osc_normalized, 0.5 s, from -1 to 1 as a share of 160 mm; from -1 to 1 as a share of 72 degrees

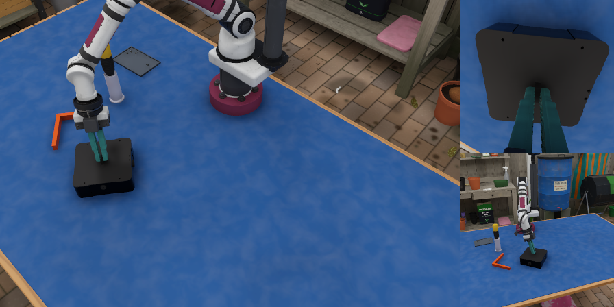R 467 -60 69, 18 20 -96, -79 62 -2, 7. Camera 776 697 961, -47 -44 -77, -68 73 0

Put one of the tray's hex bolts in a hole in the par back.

[0.002, -0.001, 0.019, 0.000, -0.001, -0.002, 0.54]
